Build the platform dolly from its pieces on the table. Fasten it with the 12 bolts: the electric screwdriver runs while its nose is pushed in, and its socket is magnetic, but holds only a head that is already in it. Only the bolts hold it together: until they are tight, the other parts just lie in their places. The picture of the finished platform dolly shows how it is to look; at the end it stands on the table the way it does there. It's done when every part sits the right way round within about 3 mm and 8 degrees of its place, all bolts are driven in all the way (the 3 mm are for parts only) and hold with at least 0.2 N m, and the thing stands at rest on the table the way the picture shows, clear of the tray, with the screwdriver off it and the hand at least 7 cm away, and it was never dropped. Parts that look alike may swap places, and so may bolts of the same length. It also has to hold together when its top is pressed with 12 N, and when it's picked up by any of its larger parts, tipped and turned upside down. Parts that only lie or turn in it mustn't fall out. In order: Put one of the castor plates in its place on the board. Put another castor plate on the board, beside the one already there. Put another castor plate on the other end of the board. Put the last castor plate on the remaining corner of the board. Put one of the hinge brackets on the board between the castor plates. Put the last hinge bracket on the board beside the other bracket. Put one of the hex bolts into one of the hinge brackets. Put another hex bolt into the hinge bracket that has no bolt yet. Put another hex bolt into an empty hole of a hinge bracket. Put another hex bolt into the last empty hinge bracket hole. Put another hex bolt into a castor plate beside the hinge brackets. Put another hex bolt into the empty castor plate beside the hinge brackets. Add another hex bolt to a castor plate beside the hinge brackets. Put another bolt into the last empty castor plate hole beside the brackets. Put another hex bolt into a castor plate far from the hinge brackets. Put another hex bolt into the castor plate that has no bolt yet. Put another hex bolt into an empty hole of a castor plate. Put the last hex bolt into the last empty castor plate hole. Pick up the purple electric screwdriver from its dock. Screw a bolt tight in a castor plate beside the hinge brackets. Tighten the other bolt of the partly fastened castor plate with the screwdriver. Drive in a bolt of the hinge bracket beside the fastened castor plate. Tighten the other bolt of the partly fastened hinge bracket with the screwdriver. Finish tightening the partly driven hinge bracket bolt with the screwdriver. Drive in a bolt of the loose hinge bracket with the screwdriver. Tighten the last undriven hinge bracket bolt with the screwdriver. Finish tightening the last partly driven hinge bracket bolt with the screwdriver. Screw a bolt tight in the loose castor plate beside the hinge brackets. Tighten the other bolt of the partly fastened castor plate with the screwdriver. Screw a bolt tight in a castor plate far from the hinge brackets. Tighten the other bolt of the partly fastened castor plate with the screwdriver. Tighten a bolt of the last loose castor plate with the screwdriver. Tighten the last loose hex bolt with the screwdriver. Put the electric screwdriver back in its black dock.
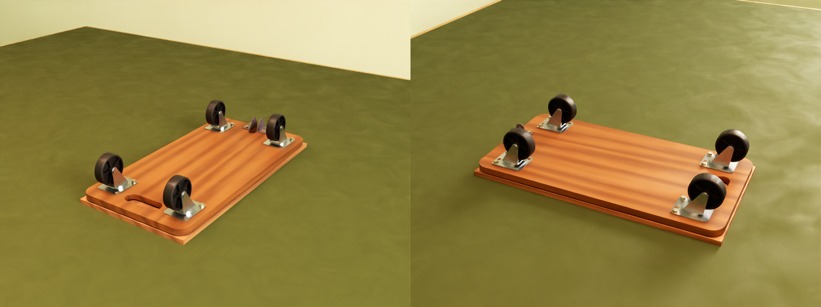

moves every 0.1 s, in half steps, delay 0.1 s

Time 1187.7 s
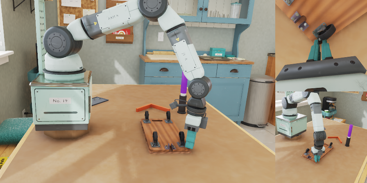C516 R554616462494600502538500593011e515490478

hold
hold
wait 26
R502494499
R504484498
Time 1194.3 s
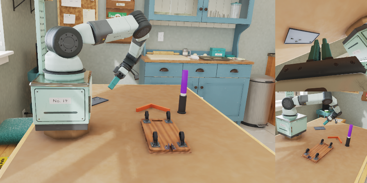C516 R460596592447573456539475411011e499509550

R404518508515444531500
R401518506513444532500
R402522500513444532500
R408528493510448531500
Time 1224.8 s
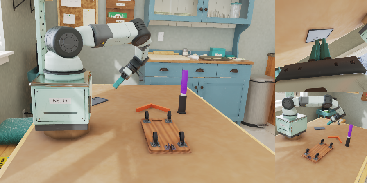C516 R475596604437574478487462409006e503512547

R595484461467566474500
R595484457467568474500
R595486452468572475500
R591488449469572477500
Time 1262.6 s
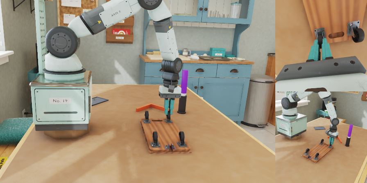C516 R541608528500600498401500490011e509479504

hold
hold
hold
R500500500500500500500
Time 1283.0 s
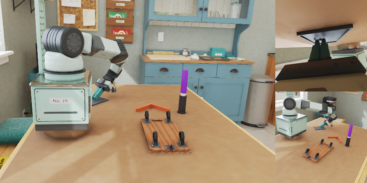C516 R440614605452562438581505442006e476539570

R522442500495516489500
R540430501490528480500e550440474
R565432497485544469500
R581442492483554464500
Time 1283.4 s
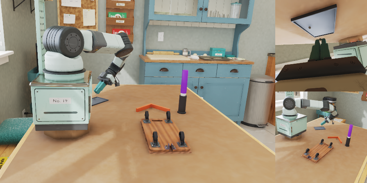C516 R446603605450565442572493431006e486527565

R593450486481560460500
R597460480478564459500
R600470476476568460500
R596476474476570463500
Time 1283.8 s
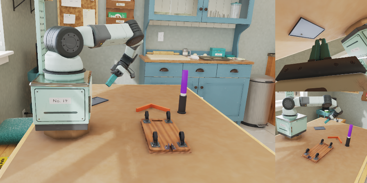C516 R466593602447573456528466410006e497511553

R595478467476572463500
R589478464475570466500
R587482458475572467500
R583488456475574467500
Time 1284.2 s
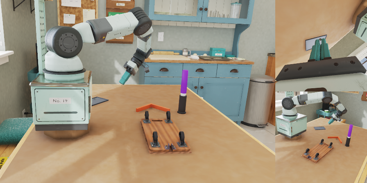C516 R487588593448581472463449422006e503498541

R579492453475574470500
R577494452476572474500
R580496446476576474500
R578498445478576477500
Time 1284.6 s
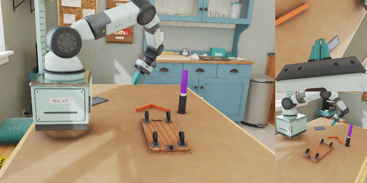C516 R502587584453587483424450458006e504488531

R576498441476576478500
R573498436477576480500
R570498433479578479500
R564500429480578481500
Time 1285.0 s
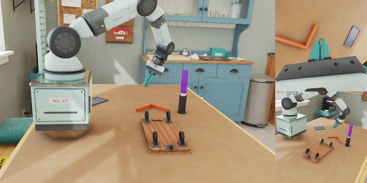C516 R518586571461592493409462515006e504480523

R560504427481578483500
R561510424481578485500
R558516423481578485500
R556518422483580484500
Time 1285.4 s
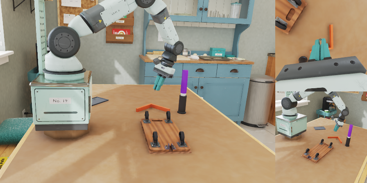C516 R533588554472596500435480573006e503475517

R550522420484580485500
R546524416485580487500
R546530411487582486500
R546536411489578486500
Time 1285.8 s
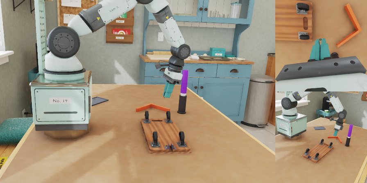C516 R542593538482598503479493598006e504474514

R541550414489574487500
R531556430490562489500
R519558447494544492500
R509548469497526495500
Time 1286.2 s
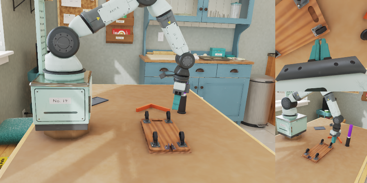C516 R550605521492600503532500595006e508479512

R503528488499512498500
hold
hold
hold
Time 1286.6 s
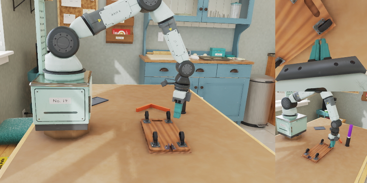C516 R550608519493600503537500593006e509482511

R500500500
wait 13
R500502500
R495512503
R488522503
R488524503
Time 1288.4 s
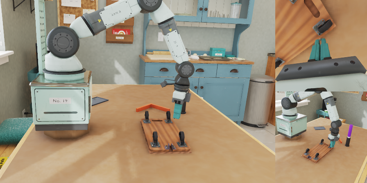C516 R549611520493600503537500593006e510483512

R492520502
R496514502
R499510503
R499506503
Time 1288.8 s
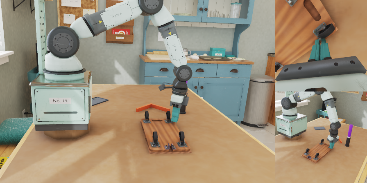C516 R548614520493600503537500593006e511485512

R498504501
hold
R498504501
hold
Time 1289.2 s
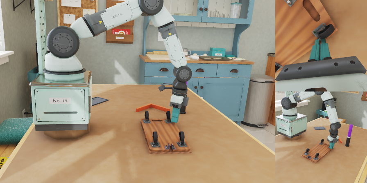C516 R548614520493600503537500593006e511485512

hold
R497504499
hold
hold
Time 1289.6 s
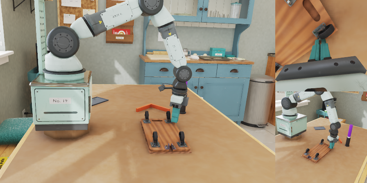C516 R548614520494600503537500593006e511485512

R499506498
R499508498
hold
hold
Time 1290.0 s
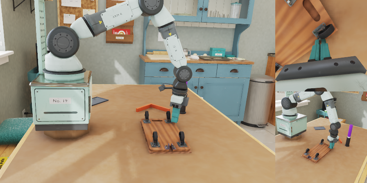C516 R548614520493600503537500593006e511485512

hold
hold
hold
hold
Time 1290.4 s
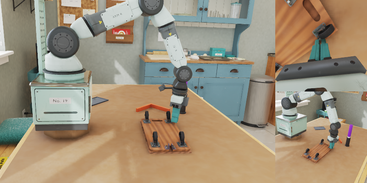C516 R548614520493600503537500593006e511485512

hold
hold
R499504498
hold
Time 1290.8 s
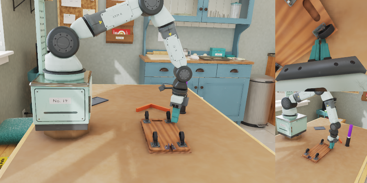C516 R548614520493600503537500593006e511485512

R497504499
hold
R497506499
hold
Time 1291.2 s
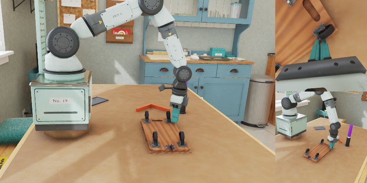C516 R548614520494600503537500593006e511485512

hold
R497504499
hold
R497506499
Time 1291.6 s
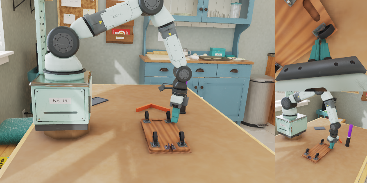C516 R548614520494600503537500593006e511485512

hold
R499506498
R499508498
hold
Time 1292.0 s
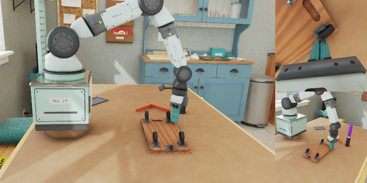C516 R548614520493600503537500593006e511485512

hold
hold
hold
hold
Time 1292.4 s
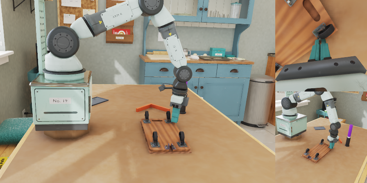C516 R548614520493600503537500593006e511485512

hold
hold
R498506496
R498504496
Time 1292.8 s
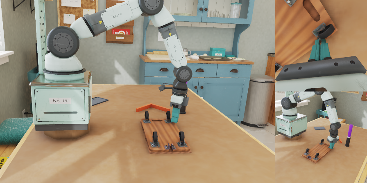C516 R548614520493600503537500593006e511485512

hold
hold
R498504501
hold
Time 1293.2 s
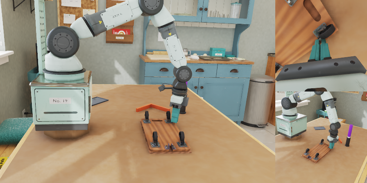C516 R548614520493600503537500593006e511485512

hold
hold
hold
R500500500
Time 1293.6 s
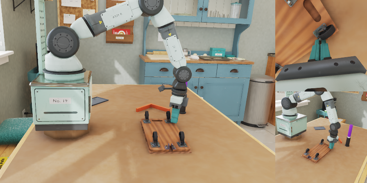C516 R548615520493600503537500593006e511486512

R500502500
hold
R500502500
R500502500
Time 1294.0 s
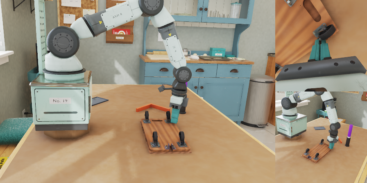C516 R548615520493600503537500593006e511486512

hold
hold
hold
hold
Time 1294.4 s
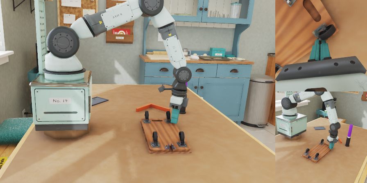C516 R548615520493600503537500593006e511486512

hold
hold
hold
R500502500
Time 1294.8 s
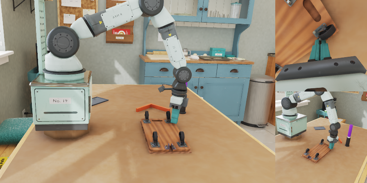C516 R548615520493600503537500593006e511486512

R500502500500500500515
R500502500500500500505
hold
hold
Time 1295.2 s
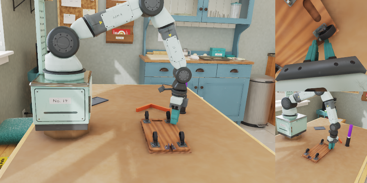C516 R548615520493600503537500593011e511486512

R502500499
hold
hold
hold
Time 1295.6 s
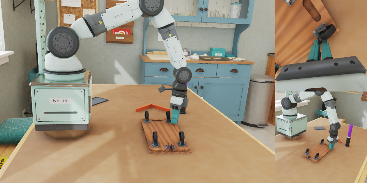C516 R548616520493600503537500593011e511486512

hold
hold
hold
hold
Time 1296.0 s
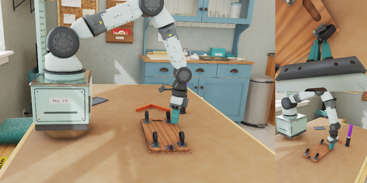C516 R548616520493600503537500593011e511486512

hold
hold
hold
hold
